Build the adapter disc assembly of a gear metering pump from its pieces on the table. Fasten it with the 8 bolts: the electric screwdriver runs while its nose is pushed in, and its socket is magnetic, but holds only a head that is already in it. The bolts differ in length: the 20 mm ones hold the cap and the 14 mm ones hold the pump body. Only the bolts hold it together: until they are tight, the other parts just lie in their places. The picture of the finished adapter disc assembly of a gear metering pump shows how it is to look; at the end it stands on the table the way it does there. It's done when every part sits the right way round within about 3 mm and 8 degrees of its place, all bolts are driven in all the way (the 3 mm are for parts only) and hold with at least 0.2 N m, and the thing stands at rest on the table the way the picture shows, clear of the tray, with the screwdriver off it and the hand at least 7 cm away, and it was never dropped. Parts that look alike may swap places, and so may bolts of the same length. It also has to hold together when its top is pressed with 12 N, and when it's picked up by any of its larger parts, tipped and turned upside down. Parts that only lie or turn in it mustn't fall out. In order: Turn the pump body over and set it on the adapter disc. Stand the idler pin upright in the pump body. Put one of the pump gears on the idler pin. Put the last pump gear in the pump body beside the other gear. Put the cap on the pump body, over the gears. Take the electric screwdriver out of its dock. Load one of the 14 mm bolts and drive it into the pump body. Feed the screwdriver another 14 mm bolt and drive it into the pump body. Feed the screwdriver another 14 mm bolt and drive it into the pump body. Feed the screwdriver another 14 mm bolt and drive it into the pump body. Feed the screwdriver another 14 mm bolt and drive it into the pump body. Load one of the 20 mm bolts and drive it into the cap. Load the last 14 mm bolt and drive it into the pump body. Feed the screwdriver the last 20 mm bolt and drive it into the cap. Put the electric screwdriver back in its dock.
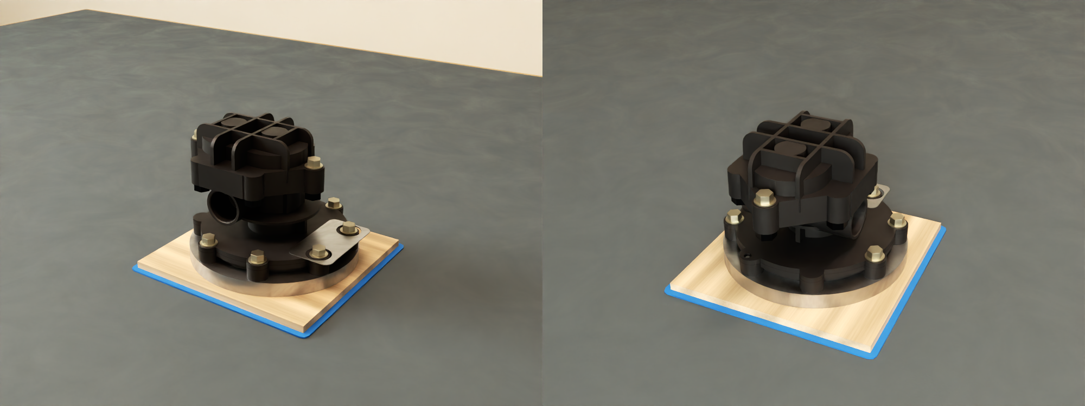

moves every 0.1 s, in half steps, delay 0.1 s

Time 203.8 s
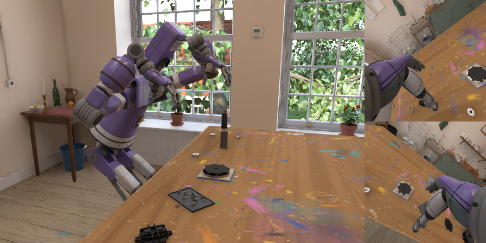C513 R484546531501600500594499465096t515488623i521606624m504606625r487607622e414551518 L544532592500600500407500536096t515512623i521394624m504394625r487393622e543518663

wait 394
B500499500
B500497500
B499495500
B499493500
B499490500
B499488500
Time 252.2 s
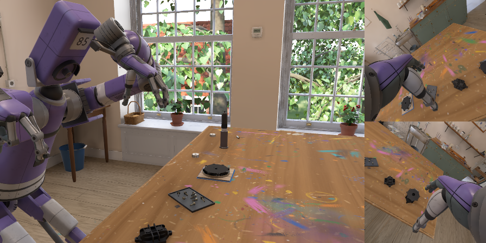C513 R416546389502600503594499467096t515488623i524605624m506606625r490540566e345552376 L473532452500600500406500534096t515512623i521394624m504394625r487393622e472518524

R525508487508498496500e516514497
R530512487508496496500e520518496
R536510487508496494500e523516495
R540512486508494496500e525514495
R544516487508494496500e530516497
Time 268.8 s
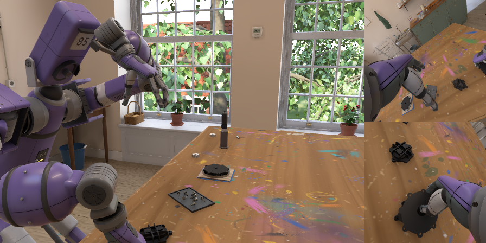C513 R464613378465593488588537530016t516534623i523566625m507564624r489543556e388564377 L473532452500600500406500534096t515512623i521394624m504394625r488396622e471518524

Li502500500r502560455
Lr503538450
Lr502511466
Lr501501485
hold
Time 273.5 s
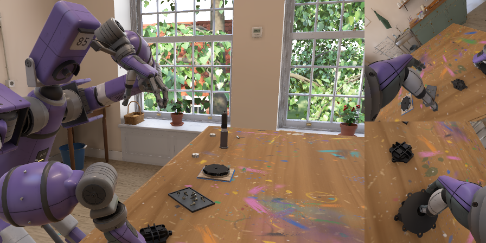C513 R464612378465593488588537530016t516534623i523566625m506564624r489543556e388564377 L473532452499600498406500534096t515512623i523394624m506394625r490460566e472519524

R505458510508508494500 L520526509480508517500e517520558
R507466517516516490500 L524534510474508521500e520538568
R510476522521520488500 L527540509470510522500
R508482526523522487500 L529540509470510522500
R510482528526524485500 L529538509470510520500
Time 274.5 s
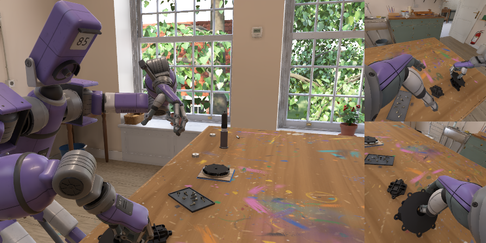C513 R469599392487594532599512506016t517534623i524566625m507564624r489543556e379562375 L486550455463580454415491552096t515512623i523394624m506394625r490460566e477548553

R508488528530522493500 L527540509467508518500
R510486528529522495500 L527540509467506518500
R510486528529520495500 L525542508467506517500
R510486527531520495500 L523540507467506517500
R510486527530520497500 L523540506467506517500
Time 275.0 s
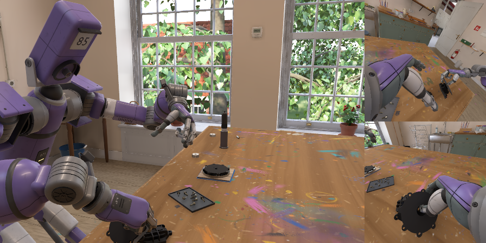C513 R472595400501582557599506488016t517534623i524566625m507564624r489543556e374564375 L492560457448556436421495561096t515512623i523394624m506394625r490460566e472567563

R512486527532520498500 L523538506470504515500
R512488527532518498500 L520530504475502511500
R510488527534516500500 L512520502483502507500
R508490526534516500500 L506512500
R508490528534516500500
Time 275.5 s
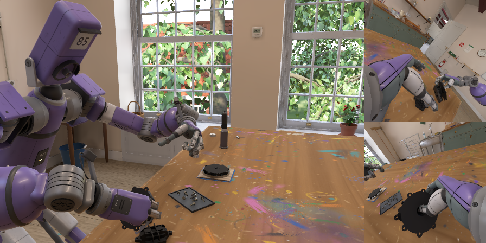C513 R476590408514561578596511474015t516534623i524566625m507564624r489543556e371566375 L497567457440535427423501564096t515512623i523394624m506394625r490460566e465581563

R510490528534514500500e493506502
R510490528535514503500
R510490528535512503500
R512492529535510503500
R512490529537510504500
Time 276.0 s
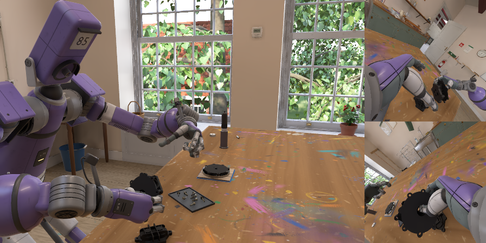C513 R479587417524534591592522467015t516534623i524566625m507564624r489543556e370569376 L497567457440535427423500564096t515512623i523394624m506394625r490460566e465581563

R512490529537510504500
R513492532536508506500
R512492533534506505500
R512490533537504504500t502517493
R512488533537504504500
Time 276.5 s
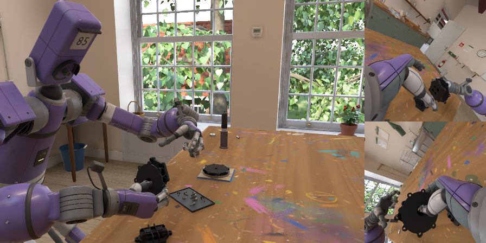C513 R483583425530504595588537471015t516534623i524566625m507564624r489543556e371575379 L497567457440535427423500564096t515512623i523394624m506394625r490460566e465581563

R512488533536504506500
R512488535536502506500
R512490535537500504500
R512490535537498504500t503516494
R510492533537496504500e517536525
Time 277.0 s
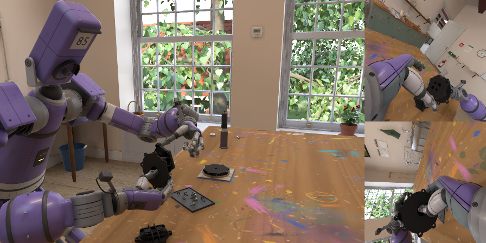C513 R486579434532472591586548484015t516535623i524566625m507565624r489543556e375584383 L497567457441535427423500564096t515512623i523394624m506394625r490460566e465581563

R511492531535496503500
R513492532535496503500
R513490530533496502500
R510492522525498502500
R506494515516498501500
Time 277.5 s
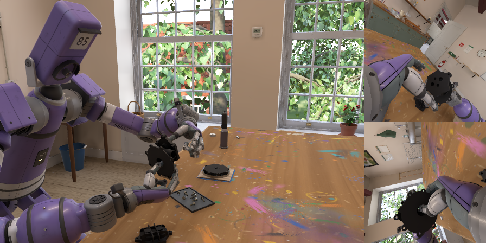C513 R489576442530446579585552504015t517535623i524566625m507564624r489543556e379594391 L497567457441535427423500564096t515512623i523394624m506394625r490460566e465581563

R502496507
R501500503502500501500
hold
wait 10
Rm500495499
hold
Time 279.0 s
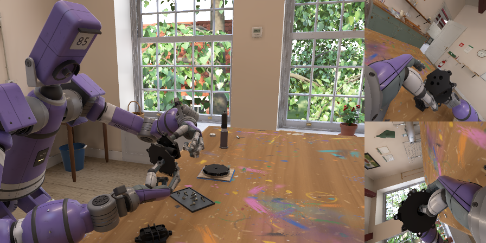C513 R490575443530442576585552507015t517535623i524566625m507564624r489543556e381597394 L497567457440535427423500564096t515512623i523394624m506394625r490460566e465581563

hold
Rm499494498
hold
hold
Ri498492498
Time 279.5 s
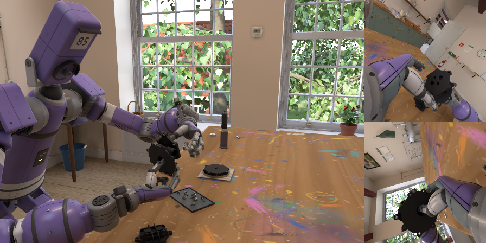C513 R490575443530442576585552507015t517535623i524566625m506565624r489543556e381597394 L497567457441535427423500564096t515512623i523394624m506394625r490460566e465581563

hold
hold
hold
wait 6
Rt501516493
hold
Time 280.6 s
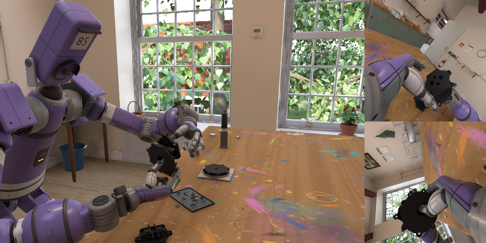C513 R490575443530442576585552507015t517535623i523566625m506564624r489543556e381597394 L497567457441535427423500564096t515512623i523394624m506394625r490460566e465581563

Rt501516494i499493499
hold
Rt502516494
Ri500492498
hold
hold
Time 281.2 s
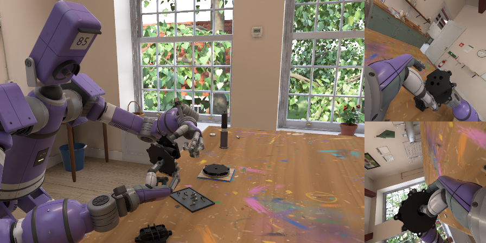C513 R490575443530442576585552507015t516535622i523566625m506564624r489543556e381597394 L497567457441535427423500564096t515512623i523394624m506394625r490460566e465581563

hold
hold
L496498494499500502500
L487492481500500506500
L480492470501500509500
L475500467e506494487
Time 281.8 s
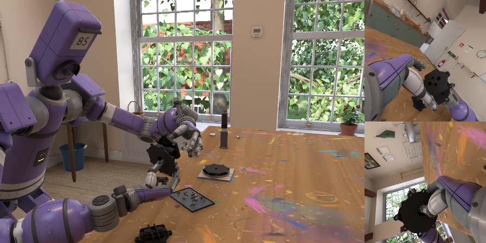C513 R490575443530442576585552507015t516535622i523566625m506564624r489543556e381597394 L495566455439533428423498564096t515512623i523394624m506394625r490460566e466581562

L475508468501500503500
L482508477
L488506486
L494504494
hold
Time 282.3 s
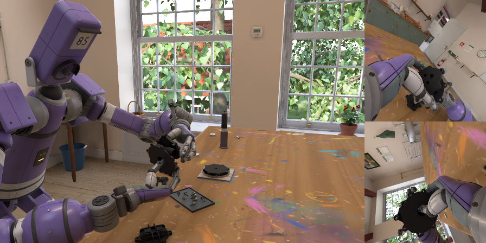C513 R490575443530442576585553507015t516535622i523566625m506564624r489543556e381597394 L490568448439532428423496564096t515512623i523394624m506394625r490460566e466581559

hold
Lt500498500i500505501m500502500
Lt500493501i500510501m500507500
Rt503516494 Lt500489501i501514501m500512500
Lt500486501i501512500m500512500
Lt500488500i500511500m500512500
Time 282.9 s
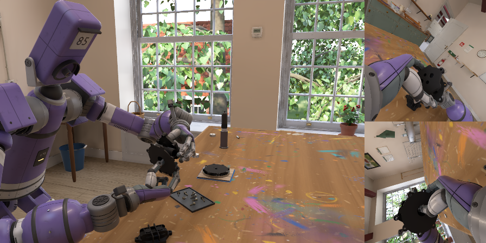C513 R490575443530442576585552507015t516535622i523566625m506564624r489543556e381597394 L490568448439532428423496564088t515506624i523405626m506401625r490460566e466581559

Lt500489500i500504500m500512500
Lt500495500i500505500m500505500
Lt500499500i500499500m500505500
Lt500492500i500504500m500501500r500499499
Lt501484499i499507500m500505499r500500497
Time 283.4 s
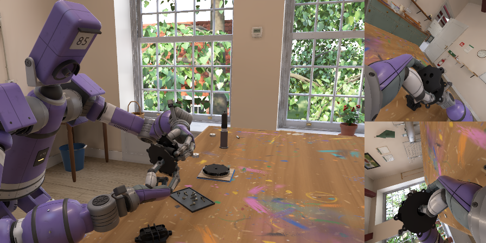C513 R490575443530442576585552507015t516535623i523566625m506564624r489543556e381597394 L490568448439532428423496564066t515494624i524413625m506414625r490460566e466581559

Lt501477498i499511500m500508499
Ri498492498 Lr500500497
Lt500478498i499513500m500510499r500500497
Lr500500497
Li499512499r500500497
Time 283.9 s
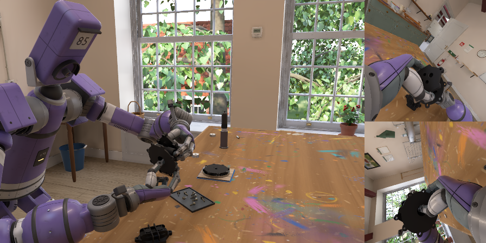C513 R490575443530442576585552507015t516535623i523566625m506564624r489543556e381597394 L490568448439532428423496564061t516491624i524415626m506416625r490460562e466581559

Lr500500497
hold
Lr500499498
Rt502511497i500495499m500496499 Lr500499498
Rt500503500i500499500m500499500
Rt500499500i500501500m500501500 Lr500499499
Rt500499500i499502500m500501500
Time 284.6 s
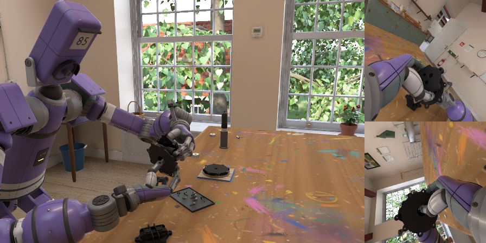C513 R490575443530442576585552507017t516534623i523566625m506565624r489543556e381597394 L490568448439532428423496564058t515490624i523417625m506417625r490459557e466581559

Rt500498500i500502500m500502500 Lr499499499
Rt500498500i500502500m500502500 Lr499499499
Rt500497500i500502500m500503500
Ri500502500 Lr500499500
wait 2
R500500500499500502500t500495500i500503500m500503500r500499502
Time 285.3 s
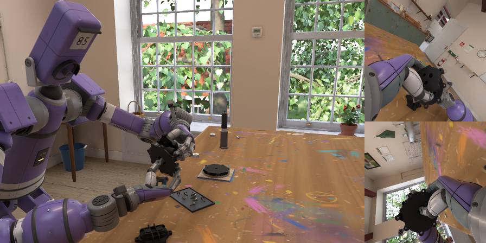C513 R490575443530442576585552507026t515530623i523571625m506570624r489543556e381597394 L490568448439532428423496564057t514489624i523417625m506417625r489457556e466581559

R500502500497504503500t500490501i500505500m500506501r500499505
R503502499496508507500t500492501i501503500m500504501r501498506 Lt502480498
R503504499492510510500t500489501i501507500m500508501r501498506
R503504499491512514500t500491501i501504500m500505500r500499505
R505506497491514514500t500491500r500500504
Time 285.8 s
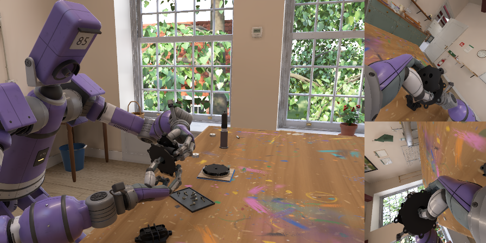C513 R490576443536447576582557501040t515521624i523576626m506576625r490540562e380593390 L490568448439532428423496564057t514489624i523417625m506417625r490457556e466581559

R501506492492512512500t500493500 Lt502480498
R489510484494506506500t501495500
R478514472497502503500 Lm500508498
R466518462t501499500
R463518458t500502500 Li500509500
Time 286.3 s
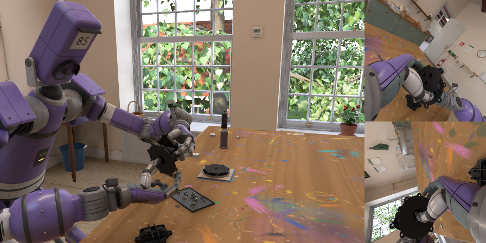C513 R489579439547455576577563491053t515511624i524579626m506580625r490540566e376584384 L490568448439532428423496564057t515489624i523417625m506417625r490457556e466581559

R469516467t500503500
R479512474
R489506488
hold
hold
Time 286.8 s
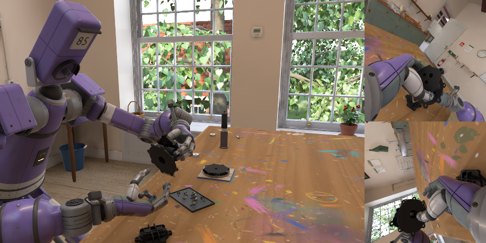C513 R482582431547455576577564491051t516514624i524579626m506580625r490540566e367587385 L490568448439532428423496564057t515489624i524417625m506417625r490457556e466581559

hold
Lt502481498
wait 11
Lt503481498
hold
hold
hold
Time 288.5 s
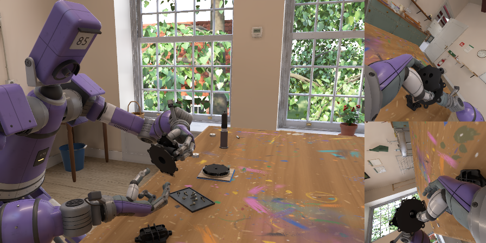C513 R482582432547455576577563491051t516514624i524579626m506580625r490540566e367587385 L490568448439532428423496564057t516489624i524417625m506417625r490457556e466581559

Lt501481498
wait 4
R501498498497500501500 L501498503502500501500
R500496494492500506500 L505496510506498502500
R497494489484500510500 L512496521514494502500
R495492484477500513500 L519504532523490506500i499510500
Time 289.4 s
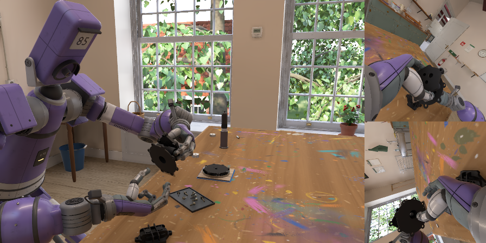C513 R482582431547458577576565489051t516514624i524579626m506580625r490540566e367584383 L490567449439533428423494563057t515489624i524417625m506417625r490457556e467580560

R494492479472500516500 L525510540529488507500
R495492477469500517500 L527516545533486509500
R495492477469500517500 L529518547534484507500
R493492477467498517500 L527518547534484507500
R495492477466498514500 L525516546534484507500
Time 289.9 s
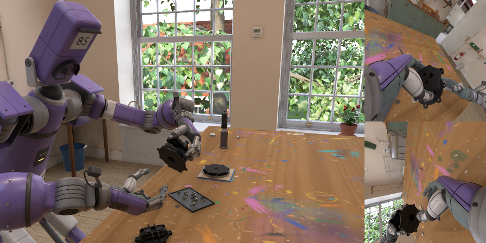C513 R481581426551485585566570472051t515514624i524579626m506580625r490540566e368561374 L497571460445548432417474549057t515489624i524416625m506417625r490457556e469571566

R497492478465500512500 L525514546532484506500m501508499
R497494478465500512500e503470497 L525514546532482506500
R496494480465498510500 L527514547532480506500
R495490482464496507500 L527516547530480504500m500508499
R495492484465496505500 L525518546530478504500
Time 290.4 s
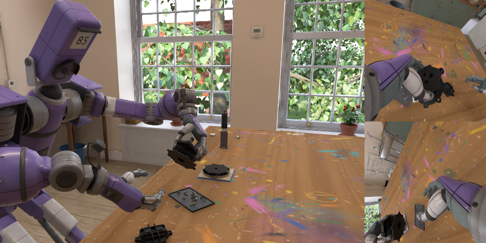C513 R479580420550519584559564451051t515514624i524579626m506580625r490540566e368552373 L504576473452564440413457524057t515489624i524416625m506417625r490457556e470563569

R497492484465496503500 L524516544530478504500
R497492484465494503500 L524516544528478503500
R499492483465492505500 L527516545529476501500
R499494485465490505500 L527518547527474501500
R499494485465488503500 L525516544527474501500
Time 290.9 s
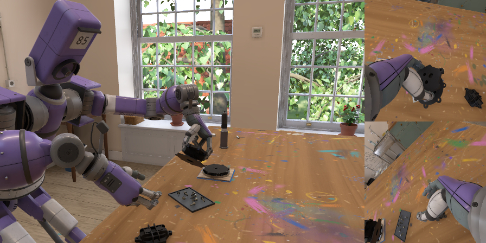C513 R478579415545548575559547435051t515514624i524579626m506580625r490540566e370549373 L512582486462578451413452492057t515488624i524416625m506417625r490457556e471558569

R499494485466488501500 L525516544527474501500e506480496
R499494485468488502500 L524516542525474500500
R496494486467486504500e513486500 L524516544524474497500
R496494486467486506500 L524516544524472497500
R499496485468486506500 L524518544524472497500
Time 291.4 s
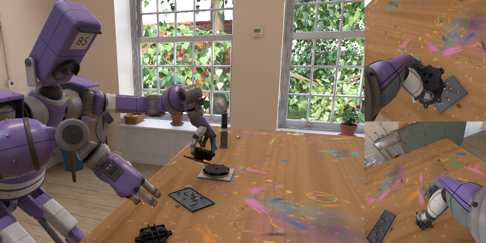C513 R477579410535572560566527430051t515514624i524579626m506580625r490540566e373547373 L519587499473589462419458460057t515488624i524416625m506417625r490457556e473554568

R501496485468486506500 L524518542522472497500
R498496487468484506500 L524520544523470495500
R498494487468484506500 L523520545521470494500
R498496487470482509500 L523522545521470494500
R498496487470482509500 L525522544520470492500e503496490
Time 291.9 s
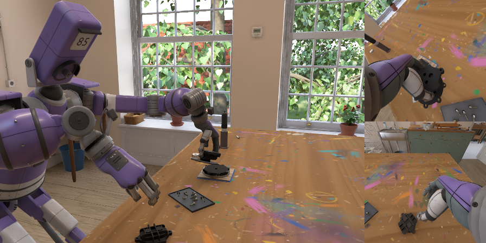C513 R476578406523589540575510434051t515514624i524579626m506580625r490540566e378545373 L526593511485596476433472431057t515488624i524416625m506417625r490457556e474554566

R497498484470480509500 L527522545520468492500
R497498484472480508500 L525518546518468491500
R497498482474478508500 L523518545518468489500
R498496480476476509500 L524518544516470489500
R497496478475474511500 L525518540516470489500
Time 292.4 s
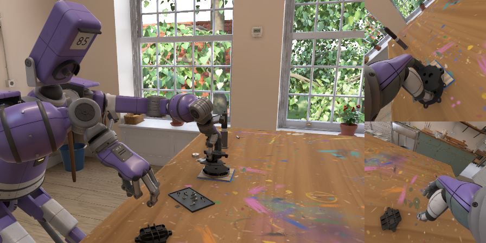C513 R475578401510598518585501448051t515514624i524579626m506580625r490540566e381543373 L534598524498599490455490411057t515488624i524417625m506417625r490457556e474554563

R495494475478472510500 L522520535513474492500
R494494473484470505500 L512524521508486494500
R491496470489468503500 L505524510503494497500
R491496470496468501500 L501514503
R493496470498470499500
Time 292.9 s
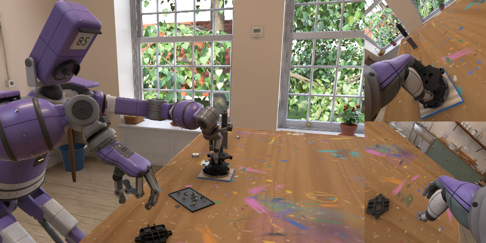C513 R473577393501600501596499473051t515514624i524579626m506580625r490540566e379542373 L539605532505600500472501404057t515488624i524417625m506417625r490457556e475557560

R495498475500476500500
R497498484500484500500
hold
hold
hold
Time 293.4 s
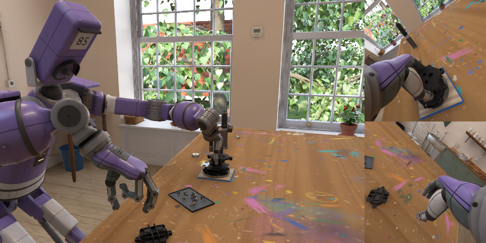C513 R472576388501600500600499492051t515514624i524579626m506580625r490540566e376543373 L539605532505600500472501404057t515488624i524417625m506417625r490457556e475557560

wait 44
L500500500
L501504503502498501500m500507500
L501506504
L501508503
L500508500
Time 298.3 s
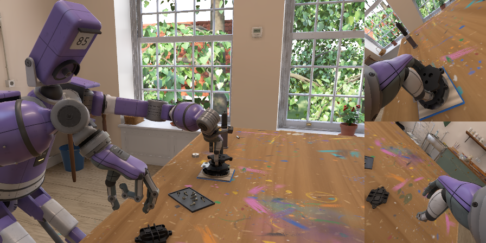C513 R472576388501600500600499491051t515514624i524579626m506580625r490540566e376543373 L539606533505600501473502404057t515488624i524417625m506417626r490457556e475558559

L500508500
L500506500
L497504501
L498504499t502481498
L500502500500498500500
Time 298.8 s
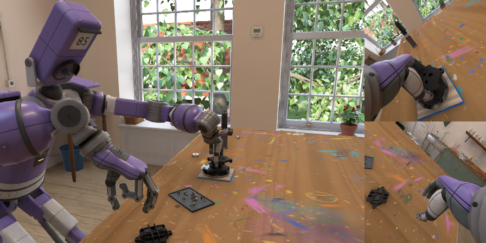C513 R472576388501600500600499491051t515514624i524579626m506580625r490540566e376543373 L539608533505600501473502404057t516488624i524417625m506417626r490457556e475559559

hold
L501500498500500500500m500508499
L501502498
L502502501
hold
hold
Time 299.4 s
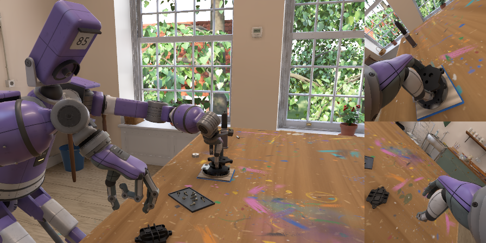C513 R472576388501600500600499491051t515514624i524579626m506580625r490540566e376543373 L539609532505600501473502404056t516488624i524416625m506417625r490457556e475559559

L499500502
hold
Lt501481498
L500502500
hold
hold
hold
hold
hold
hold
Lt500481498
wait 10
Li499510499
hold
hold
L500500500t500487499i499508500m500505499
Lt500496500i500503500m500501500
Lt500502500i500499500m500498500
Lt500503500i500499500m500497500
Lt500503500i500498500m500497500
Lt500503500i500498500m500497500
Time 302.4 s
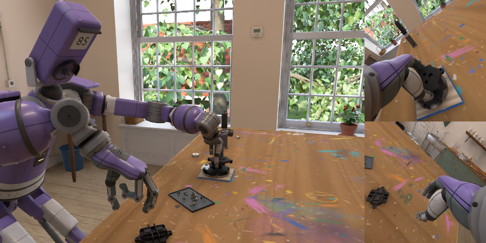C513 R472576388501600500600499491051t515514624i524579626m506580625r490540566e376543373 L539609532505600501473502404058t516489624i524415625m506417625r490457556e475559559

Lt500506500i500495500m500495500r500501501
Lt500511500i500490500m500490500r500502505
Lt500514500i499486500m500486500r500501505
Lt500515499i499487500m500485500r500501505
Li499494500r500501505
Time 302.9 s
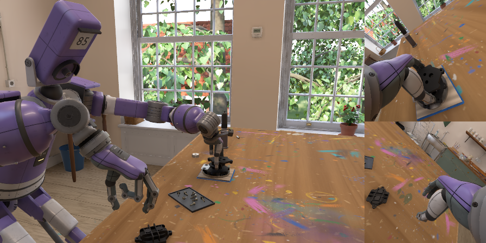C513 R472576388501600500600499491051t515514624i524579626m506580625r490540566e376543373 L539609532505600501473502404081t515501624i524404625m506406625r490459560e475559559

Li500497500r500501504
Lr500501503
hold
hold
hold
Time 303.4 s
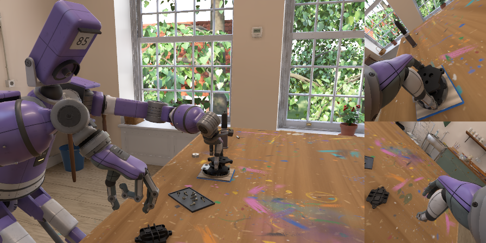C513 R472576388501600500600499491051t515514624i524579626m506580625r490540566e376543373 L539609532505600501473502404096t515511623i524398625m507396625r490460565e475559559

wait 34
L500498500
L500486500
L499468502e503480505
L492454504
L483450507e499470521
L477458507e498468525
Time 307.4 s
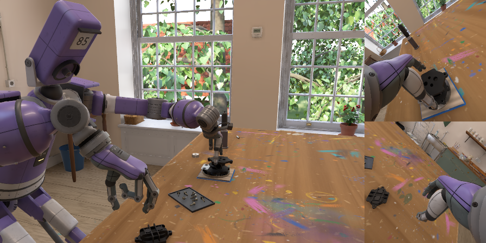C513 R472576388501600500600499491051t515514624i524579626m506580625r490540566e376543373 L538601533505600501473502404096t515511623i524398625m506396625r490460565e475556560

R500500500e498492499 L477472507e497472522
L484486503499500502500
hold
hold
hold
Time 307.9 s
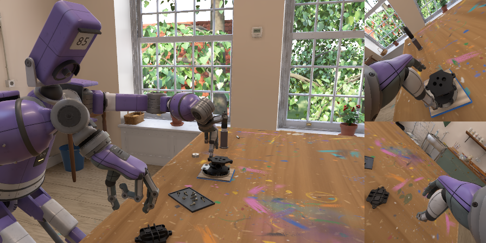C513 R472576388501600500600499491051t515514624i524579626m506580625r490540566e376542373 L534596534505600500473502404096t515511623i524398625m506396625r490460565e474550565

hold
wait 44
R500492500 L500492500
R500478500 L500474500e502474501
R500460500 L500460500500504500500e501458504
R497446503 L496458499500514500500e496458511
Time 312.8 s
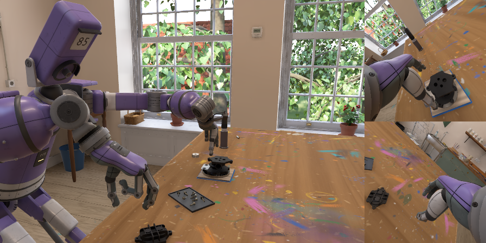C513 R472573388501600500600499491051t515514624i524579626m506580625r490540566e376541373 L534592534505600500473502404096t515511623i524398625m506396625r490460565e474548565

R496446505499498502500 L493466496502524501500e491464520
R496456505 L492474493502532501500e490466524
R497472503 L491484495501534503500
L491482495499534502500e486482529
R500496500e502506501 L491482495499536502500
